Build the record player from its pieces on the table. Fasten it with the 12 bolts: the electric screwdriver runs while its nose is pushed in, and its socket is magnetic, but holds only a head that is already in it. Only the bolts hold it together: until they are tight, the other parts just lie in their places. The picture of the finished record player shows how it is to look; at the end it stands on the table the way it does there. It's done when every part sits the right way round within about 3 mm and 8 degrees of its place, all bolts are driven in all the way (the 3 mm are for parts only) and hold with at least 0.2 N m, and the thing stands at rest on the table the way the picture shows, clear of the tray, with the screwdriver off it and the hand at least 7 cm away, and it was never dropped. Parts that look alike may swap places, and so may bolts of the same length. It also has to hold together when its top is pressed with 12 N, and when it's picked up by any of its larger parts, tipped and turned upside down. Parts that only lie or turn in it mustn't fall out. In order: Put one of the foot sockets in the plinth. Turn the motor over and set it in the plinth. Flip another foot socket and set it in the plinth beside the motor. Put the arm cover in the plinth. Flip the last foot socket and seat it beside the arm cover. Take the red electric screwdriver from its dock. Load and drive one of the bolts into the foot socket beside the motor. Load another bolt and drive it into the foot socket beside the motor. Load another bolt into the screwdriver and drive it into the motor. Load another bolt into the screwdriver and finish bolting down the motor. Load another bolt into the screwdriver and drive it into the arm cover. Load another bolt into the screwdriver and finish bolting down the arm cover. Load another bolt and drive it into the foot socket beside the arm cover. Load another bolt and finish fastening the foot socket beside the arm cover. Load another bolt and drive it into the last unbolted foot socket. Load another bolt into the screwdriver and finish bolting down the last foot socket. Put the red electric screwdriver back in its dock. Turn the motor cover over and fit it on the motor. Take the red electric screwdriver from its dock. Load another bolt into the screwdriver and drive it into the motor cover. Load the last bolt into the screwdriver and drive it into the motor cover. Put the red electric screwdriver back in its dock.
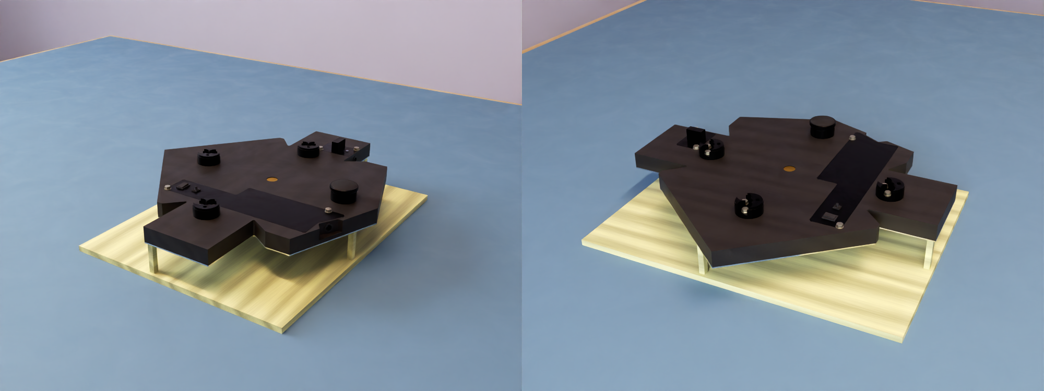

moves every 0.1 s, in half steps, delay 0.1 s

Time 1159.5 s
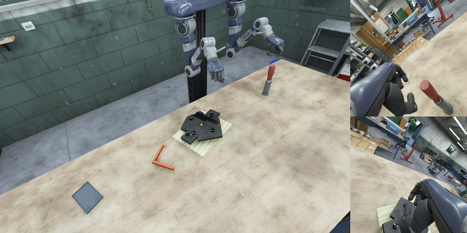C543 R546638462514597478509477403005t517532606i518562608m506543574r490540566l479539560e510655540 L644638520513597478450526583017t517476607i517431608m506457574r490460566l479461560e597655592

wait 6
Lt500502504i499496506m500500504r500500501
Lt501511513i499485515m499497520r500502513l501502505
Lt502524517i501472517m498477542r498490539l501499527
Lt501531512i503470509m498445545r496454554l497475546
Lt500526505i505480502m499447531r496436542l492440539
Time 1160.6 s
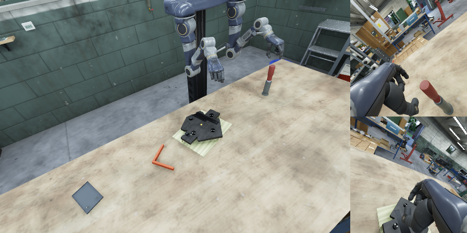C543 R546638462514597478509477403005t517532606i518562608m506543574r490540566l479539560e510655540 L644638520513597478450526583063t519497623i517403625m504437615r489451605l480461586e597655592

Lt497514500m500462510r499450518l492437517
Lt497505499m500481500r501477501l495460498
Lt497501499i501499500r501488498l499484494
hold
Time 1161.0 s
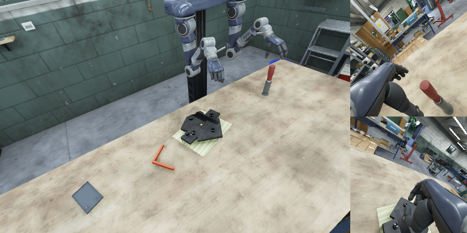C543 R546638462514597478509477403005t517532606i518562608m506543574r490540566l479539560e510655540 L644638520513597478450526583096t516511623i521395624m504395625r487400623l471400604e597655592

Ll501496498
Lt500501500
hold
hold
hold
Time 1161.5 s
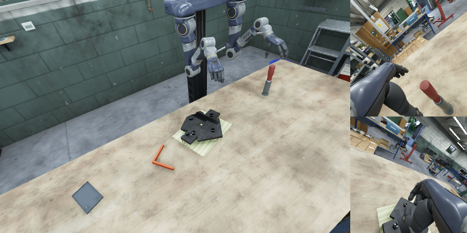C543 R546638462514597478509477403005t517532606i518562608m506543574r490540566l479539560e510655540 L644638520513597478450526583096t515512623i521394624m504394625r487393622l472396602e597655592

hold
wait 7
L500500502496500503500
L502498502493500507500
L504496501488502516500
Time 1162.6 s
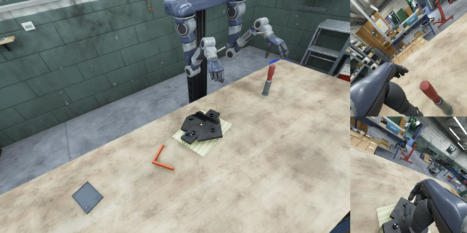C543 R546638462514597478509477403005t517532606i518562608m506543574r490540566l479539560e510655540 L644638520510596475450527582096t515512623i521394624m504394625r487393622l472396602e597655593

L507494503482502527500
L508494503475502536500
L511492504470502543500
L513494504467504547500
